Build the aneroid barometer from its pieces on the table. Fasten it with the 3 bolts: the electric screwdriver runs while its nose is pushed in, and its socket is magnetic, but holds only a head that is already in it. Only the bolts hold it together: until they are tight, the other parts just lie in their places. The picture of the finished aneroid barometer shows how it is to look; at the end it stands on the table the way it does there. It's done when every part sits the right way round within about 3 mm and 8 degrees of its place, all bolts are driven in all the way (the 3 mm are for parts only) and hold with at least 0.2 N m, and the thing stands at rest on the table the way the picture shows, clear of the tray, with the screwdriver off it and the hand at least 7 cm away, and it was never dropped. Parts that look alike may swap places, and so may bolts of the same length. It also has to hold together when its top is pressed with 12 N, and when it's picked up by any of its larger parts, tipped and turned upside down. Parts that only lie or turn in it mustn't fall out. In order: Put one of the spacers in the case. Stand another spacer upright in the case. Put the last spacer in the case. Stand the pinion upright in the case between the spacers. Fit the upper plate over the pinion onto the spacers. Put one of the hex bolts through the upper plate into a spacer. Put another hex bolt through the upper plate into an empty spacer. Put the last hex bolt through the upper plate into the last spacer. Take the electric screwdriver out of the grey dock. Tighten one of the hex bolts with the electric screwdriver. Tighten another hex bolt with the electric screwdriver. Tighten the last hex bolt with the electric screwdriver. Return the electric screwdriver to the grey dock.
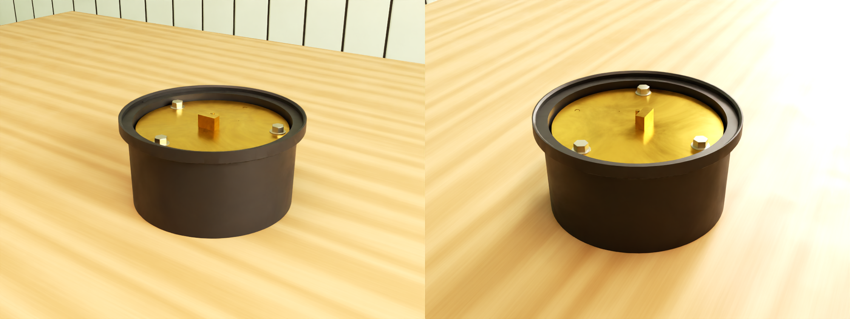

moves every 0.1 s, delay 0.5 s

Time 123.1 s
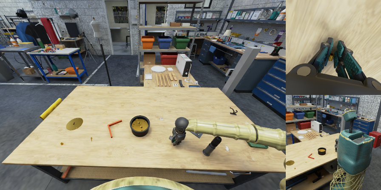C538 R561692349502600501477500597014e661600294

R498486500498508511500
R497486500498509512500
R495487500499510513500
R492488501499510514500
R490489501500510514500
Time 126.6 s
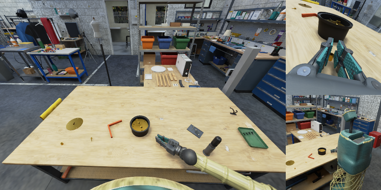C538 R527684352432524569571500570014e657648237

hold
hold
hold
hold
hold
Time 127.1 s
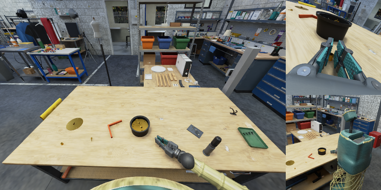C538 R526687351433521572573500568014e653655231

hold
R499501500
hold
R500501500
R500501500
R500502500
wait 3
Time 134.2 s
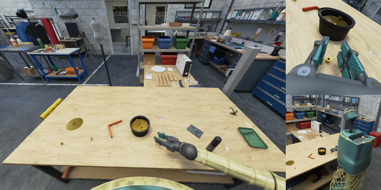C538 R527678352435546561568500573031e665630255

R502499499490495486500
R502500500490495485500
R501500500490495485500
R501501500490495485500
R501502500491495485500
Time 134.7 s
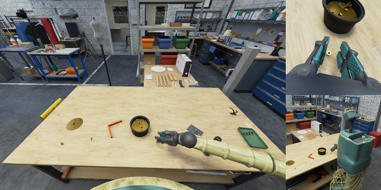C538 R529677351445571543561500579032e666619270

R501503501491495484500
R500503501491495484500
R499504501492495484500
R499504501492495484500
R499504501492495484500
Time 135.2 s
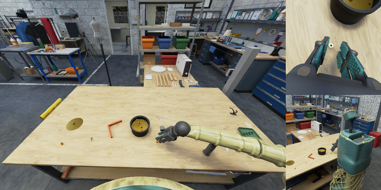C538 R530677351463590524553500585032e660617286

R498504501493495485500e474504532
R497504501494496485500
R497504501495496486500
R497504502496496487500
R496505501496497488500
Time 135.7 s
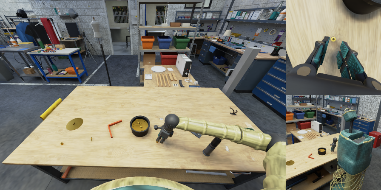C538 R530679351489599505544500590032e649616304

R497505501496497489500
R498503500497497491500
R498502500498498493500e487496512
hold
hold
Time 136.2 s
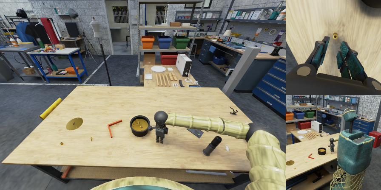C538 R530681351513599495537500593032e637615319

hold
hold
hold
hold
hold
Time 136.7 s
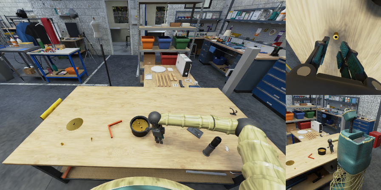C538 R529683351523597492534500594032e632615324

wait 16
R500500500500500500490
R500503500
R500507500
R500510500
R499511500
R499509500
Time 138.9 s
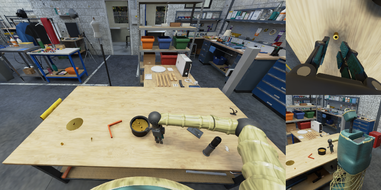C538 R529683351523597492534500594032e632615324

R500506500
R500503500
hold
R500500500500500500487
hold
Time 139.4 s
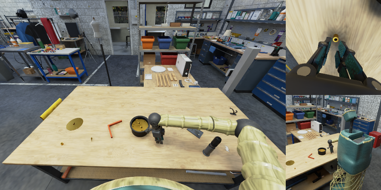C538 R529687351523597492534500594022e631617324

hold
hold
hold
hold
hold
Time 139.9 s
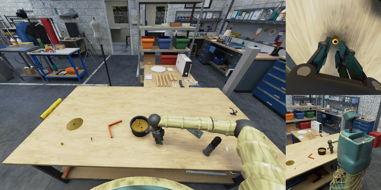C538 R529689351523597492534500594015e631617324

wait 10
R499498500
R498492500500499500500
R497483501500496500500
R493471504500494500500e495479513
R487464507500492499500e489466521
R479463514499491499500
R470466520499490500500e472472527
R464475523500490500500e465468531
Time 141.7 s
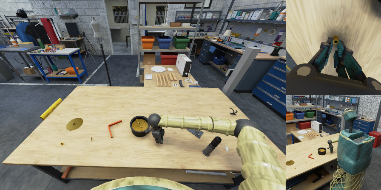C538 R529687351523597492533500594014e631615325

R460482525500490500500
R458488526500490500500
R458493525500490500500
R460496525501491501500
R463498524501492501500e465500514
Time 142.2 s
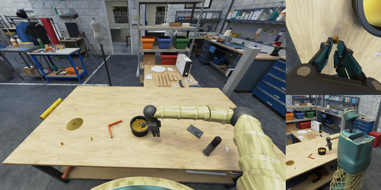C538 R518668359524597496517500599014e620598339

R468500520501492501500
R474502516501493500500
R479504513501495500500
R484504511501496501500
R489503507
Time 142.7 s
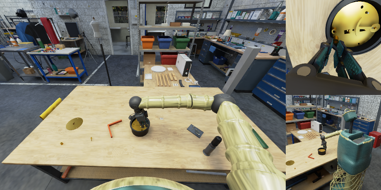C538 R497663373525597500499500600014e598593351

R494502504500499500500
R497501501500499500500
hold
hold
hold
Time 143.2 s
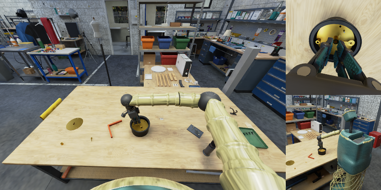C538 R485665381524597503489500599014e587593355

hold
hold
hold
hold
hold
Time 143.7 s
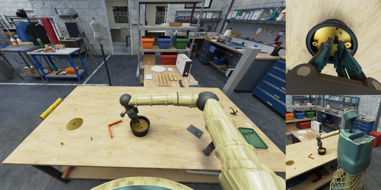C538 R484665382524597503488500599014e586593355

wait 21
R497502500
R494506499e494507500
R493512498
R495518498
R497519499
R498515500
R499510500
R500505500
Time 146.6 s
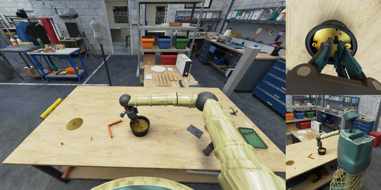C538 R482668382524597503488500599014e585597355

R500502500
hold
hold
hold
hold
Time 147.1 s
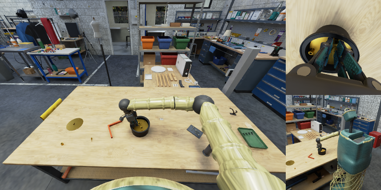C538 R481676382524597503488500599014e583600355

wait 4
R500500500500500500514
R500500500500500500505
hold
hold
hold
R499497500
R500493500
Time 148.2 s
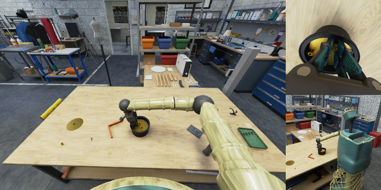C538 R481676382524597503488500599024e583600355

R501486500e503496501
R502481500
R502482500
R502485500
R501492500
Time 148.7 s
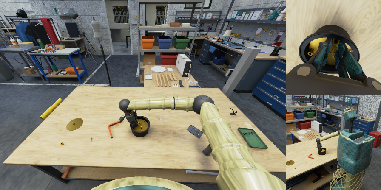C538 R481675382524597503488500599019e583599355

hold
hold
hold
hold
hold
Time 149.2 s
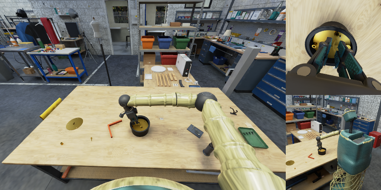C538 R482666382524597503488499599019e585594355

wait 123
R500495499
R500490499
R500484500
R500482500e501493500
R500483500
R500488500
R500494500
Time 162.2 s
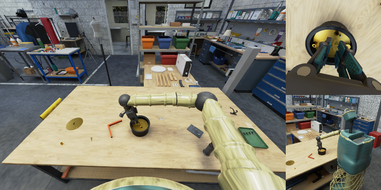C538 R482664382524597503488500599019e585593355

R499497500
hold
hold
hold
B498500500
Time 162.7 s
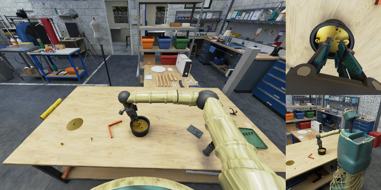C538 R482658382524597503488500599019e586591356

B489500500
B476500500
B469500500
B473500500
B485500500
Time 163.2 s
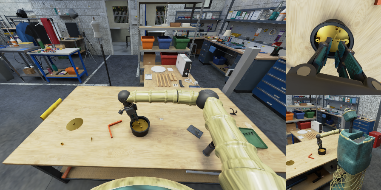C538 R482658382524597503488500599019e585590355

R499504504 B495500504
R494503502499499500500 B499500513
R485499497500497500500 B500500524
R477498495500496500500 B500500534
R474500497500496499500e476502505 B500500543
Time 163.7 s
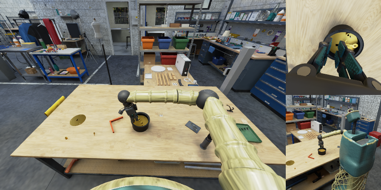C537 R482657382524597504488499599019e586591358

R475501498500496499500 B501500552
R476500496500496500500 B501500559
R478499495501496500500 B500500566
R480499495501496500500 B500500572
R483499496500497500500 B500500576
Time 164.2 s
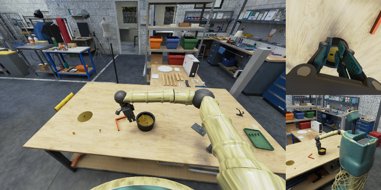C538 R474658381524597504483500599019e578591358

R487500497500498500500 B500500578
R490500497500498501500 B500500580
R493500498 B500500580
B500500579
R501500500e501503500 B500500576
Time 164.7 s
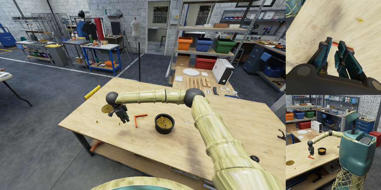C538 R462657379524597506476500597019e567590360

R505499501 B500500572
R509499501500501500500 B500500566
R512499502500503500500 B500500559
R515500503500503500500 B500500552
R517500504500503500500 B500500544
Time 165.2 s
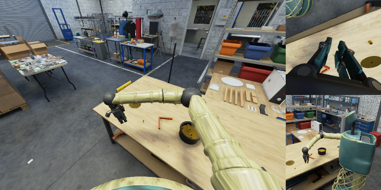C538 R459657379523597506475500597019e569590358

R520500504500503500500e518502497 B500500534
R523500503500504500500 B500500524
R525500503500505500500 B500500514
R526500504500505500500
R524499503500504500500
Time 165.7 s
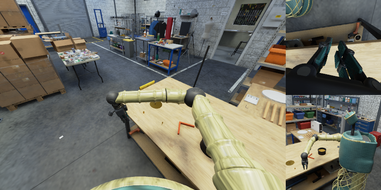C538 R466656380524597505479500598019e571589359

R517499501500503500500
R509500501e509503497
R503500500
R501500500
hold
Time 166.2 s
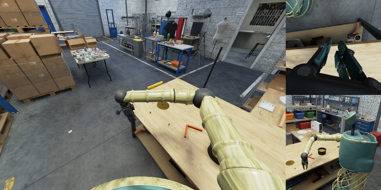C538 R479657382524597503486500599019e583589356

hold
hold
hold
hold
hold
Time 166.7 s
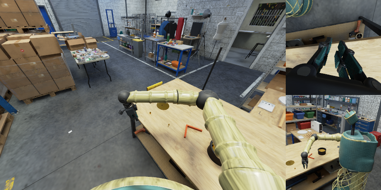C538 R482658382524597503488500599019e585591356

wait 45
R502498502500502500500e501493500
R504496505500505500500e502485501
R506493509500509501500e504481501
R509493512500512501519
R512492516500515501500
R514495518500516501500
R516497520500517501500
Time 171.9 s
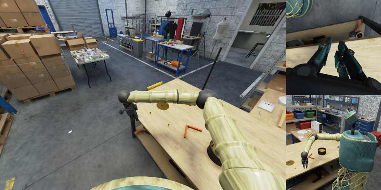C538 R483657383524597502491500600019e586588356

R518499521500518501500
R518501522500518501500
R517502521501517501500
R517502520501517501500
R517503520501518501500e510507496
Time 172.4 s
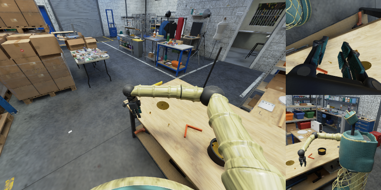C538 R490653391522597496519500598038e590584355

R517505521501518501500
R517507521501518501500
R516507521501517501500
R516508519501517501500
R515511519501518500500
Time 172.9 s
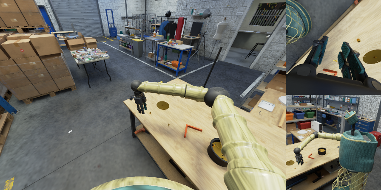C538 R500654403517598490551500586038e596586353

R515514518501518500500
R513516516502518501500e505513496
R512518514502517501500
R511520512501517500500
R509522509501517500500
